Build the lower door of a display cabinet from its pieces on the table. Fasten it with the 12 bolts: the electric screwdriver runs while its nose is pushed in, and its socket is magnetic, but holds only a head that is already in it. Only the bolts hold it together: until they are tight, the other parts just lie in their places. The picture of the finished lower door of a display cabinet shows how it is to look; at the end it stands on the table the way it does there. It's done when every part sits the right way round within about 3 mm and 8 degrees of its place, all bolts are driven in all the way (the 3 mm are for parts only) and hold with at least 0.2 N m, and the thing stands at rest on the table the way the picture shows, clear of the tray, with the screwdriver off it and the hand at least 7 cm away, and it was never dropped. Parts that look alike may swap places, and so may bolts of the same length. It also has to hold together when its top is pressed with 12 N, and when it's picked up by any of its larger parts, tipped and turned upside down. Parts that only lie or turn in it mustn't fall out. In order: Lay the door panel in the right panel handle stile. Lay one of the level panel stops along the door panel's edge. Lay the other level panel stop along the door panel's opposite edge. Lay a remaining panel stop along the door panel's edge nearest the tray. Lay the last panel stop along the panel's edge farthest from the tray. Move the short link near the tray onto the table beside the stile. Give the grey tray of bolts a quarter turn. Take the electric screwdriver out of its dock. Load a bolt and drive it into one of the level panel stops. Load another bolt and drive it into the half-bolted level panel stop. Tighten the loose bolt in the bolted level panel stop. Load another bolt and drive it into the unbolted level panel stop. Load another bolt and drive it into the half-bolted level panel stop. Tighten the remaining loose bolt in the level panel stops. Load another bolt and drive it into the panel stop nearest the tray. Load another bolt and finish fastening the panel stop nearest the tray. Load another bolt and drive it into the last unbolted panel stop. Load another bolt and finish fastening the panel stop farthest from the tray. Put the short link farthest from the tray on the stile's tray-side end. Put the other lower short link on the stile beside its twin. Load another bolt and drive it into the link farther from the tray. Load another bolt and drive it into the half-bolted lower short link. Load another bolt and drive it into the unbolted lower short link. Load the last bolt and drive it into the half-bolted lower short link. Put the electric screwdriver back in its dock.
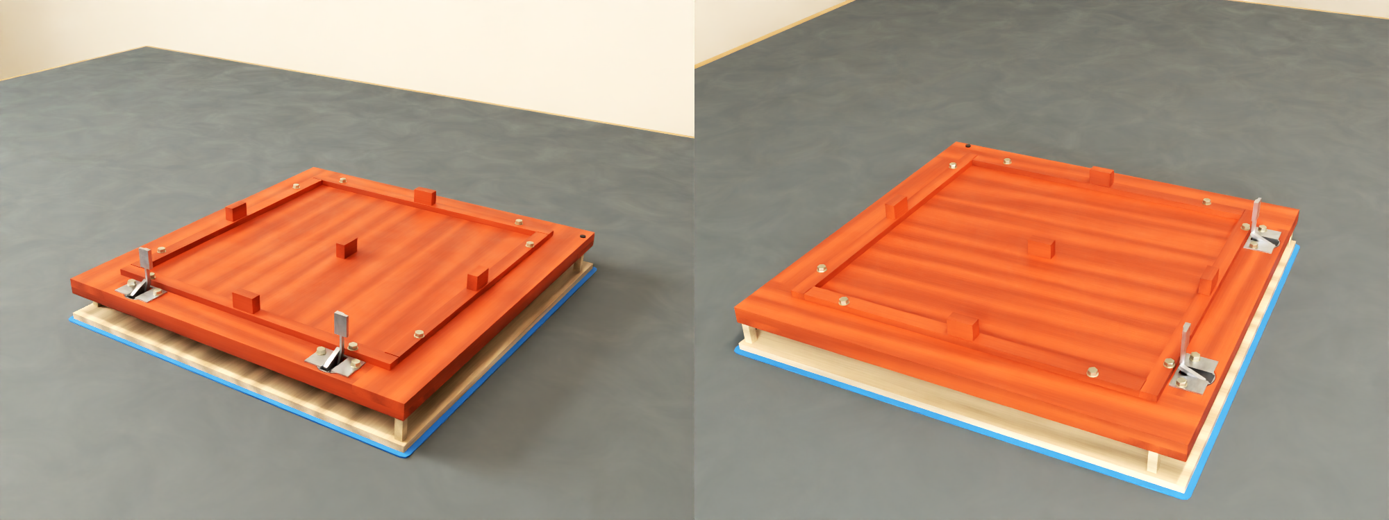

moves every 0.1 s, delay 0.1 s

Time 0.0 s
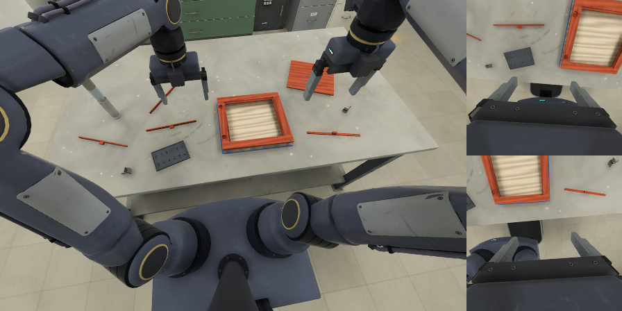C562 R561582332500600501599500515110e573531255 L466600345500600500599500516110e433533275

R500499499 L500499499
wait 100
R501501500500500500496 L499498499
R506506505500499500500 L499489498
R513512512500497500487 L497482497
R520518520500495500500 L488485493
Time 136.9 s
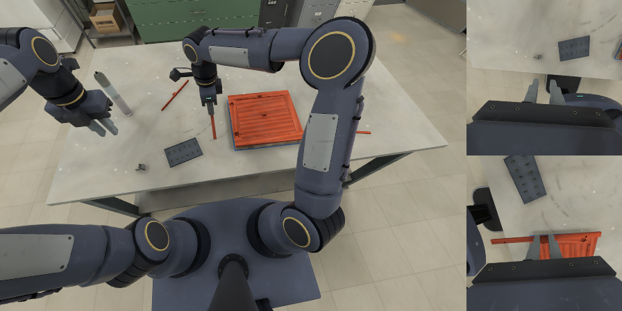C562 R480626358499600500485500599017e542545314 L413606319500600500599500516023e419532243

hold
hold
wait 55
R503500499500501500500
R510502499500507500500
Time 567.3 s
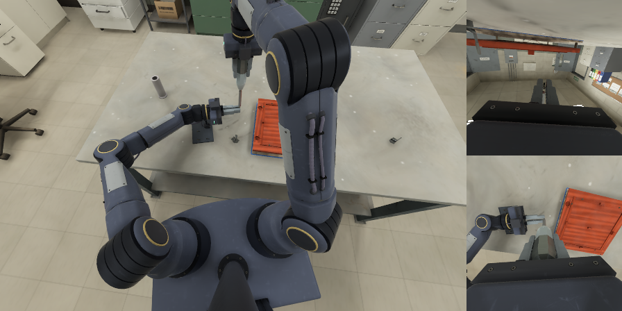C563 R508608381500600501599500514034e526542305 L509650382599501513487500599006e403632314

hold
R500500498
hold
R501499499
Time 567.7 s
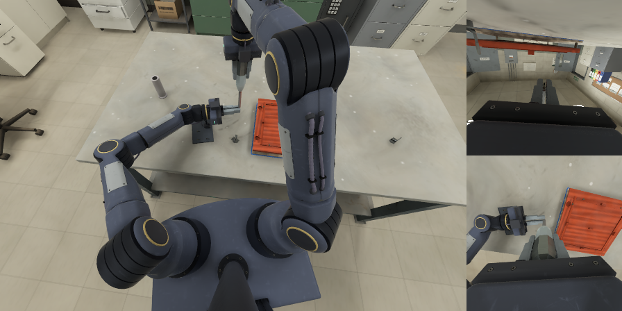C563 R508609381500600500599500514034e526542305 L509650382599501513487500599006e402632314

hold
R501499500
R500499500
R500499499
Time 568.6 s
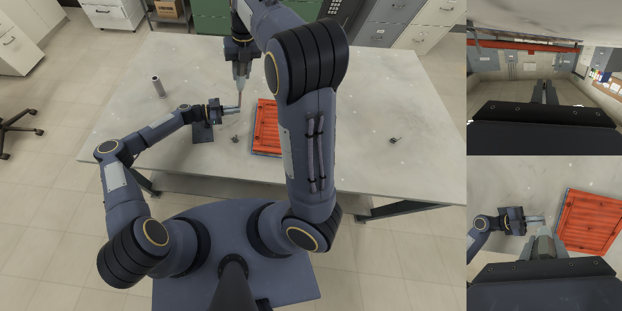C563 R508610381500600501599500514034e525542305 L509650382599501513487500599006e402632314

hold
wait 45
R501499499
hold
L501499499500500500505
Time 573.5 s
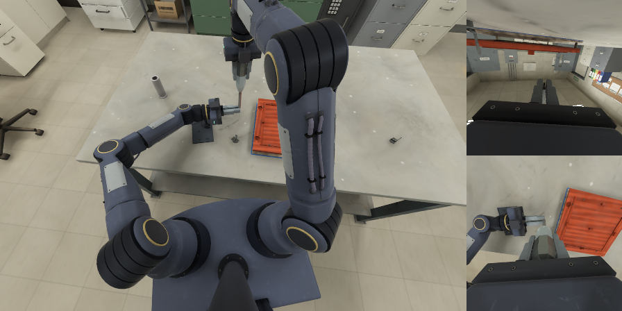C563 R508610382500600500599500514034e526542305 L509650382599501513487500599006e402632314

hold
hold
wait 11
R500498498
R500496498
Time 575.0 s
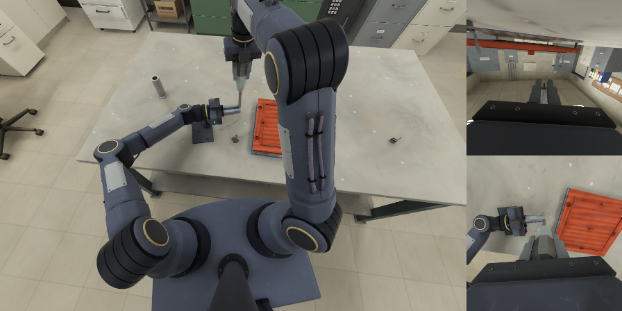C563 R508610382500600501599500514034e526542305 L509650382599501513487501599011e403632314

R500493498
R501490499
R502488499 L500499499
R506488500
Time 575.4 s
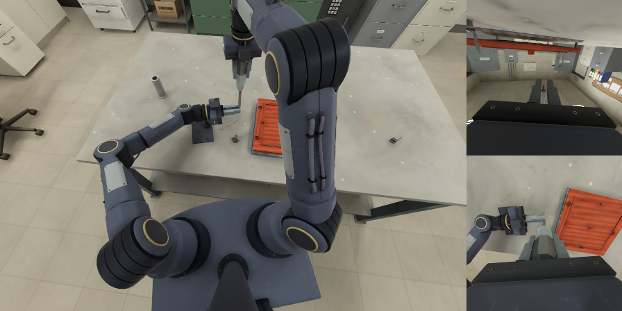C563 R508607381500600500599500514034e526542305 L509650382599501513487501599011e403632314

R510490500
R512494500
R511496500
R507497500
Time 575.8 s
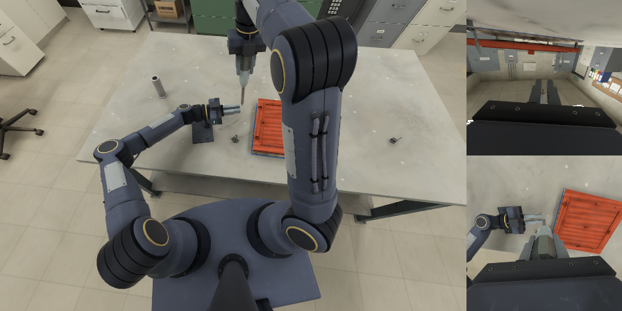C563 R512605382500600500599500514034e528541305 L509650382599501513487501599011e402632314

hold
hold
hold
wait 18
R502499497 L498499499501500500500
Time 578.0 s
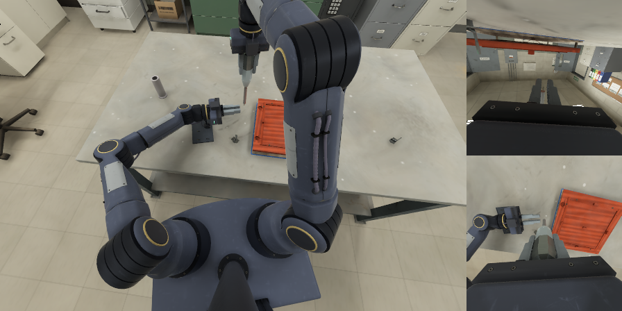C563 R513604382500600501599500514034e529541305 L509650382599501513487500599011e402632314

R506500490 L491500498502500502500
R511501481 L484501496506500504500
R517502470e512486476 L484502495515501510500
R521502464 L488504495523502516500
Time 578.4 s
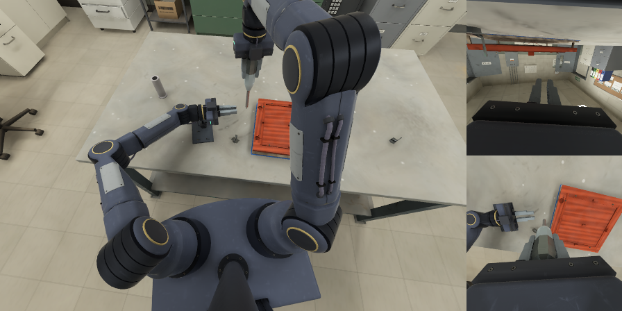C563 R518605375500600501599500514034e532536298 L504650381599507513487488599011e399629312

R524502460 L489504495527504519500
R524503460 L488504494527505519500
R522505463 L488505494526507519500
R519507467 L487505495526509520500e495477499
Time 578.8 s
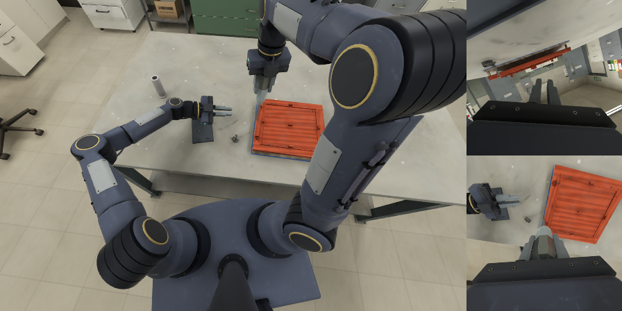C563 R528608358500600501599500514034e544529284 L498652379595529513504449586011e394617311

R513511478e514496487 L488504495526511519500
R508515488 L487504495526512519500
R502515495 L486503495525514519500
R500515497 L486506494523515519500
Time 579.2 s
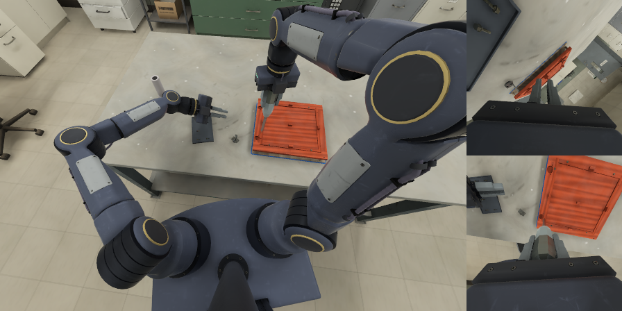C563 R531615352500600501599500514034e548529280 L492655377586550512535426557011e394607311

R500506499 L487504495522516519500
L486504495522518519500e504481500
L486503494521520518500
L486504494519521518503
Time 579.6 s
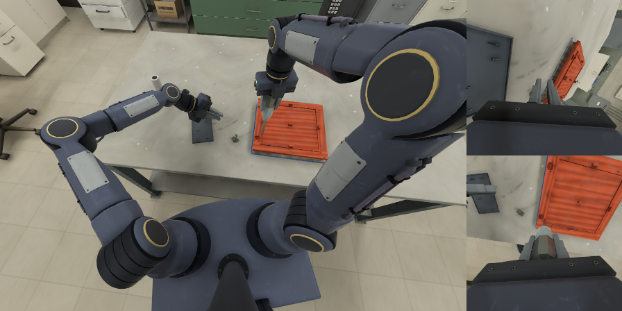C563 R531616352500600500599500514034e548529281 L486656375573568511566427519011e395597310

L486503494518522519500
L486503494517523518500
L485502494515524518497
L485503494514525518500e508489503
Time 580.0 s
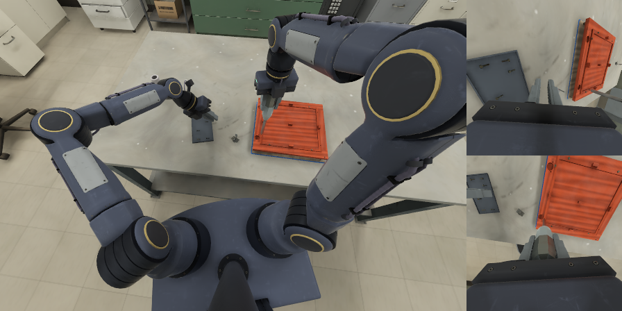C563 R531616352500600500599500514034e548529281 L480658373555583508582449475014e398589310

L485503495512526517500
L485503494511527517500
L485502494509527517506
L485502494508528517500
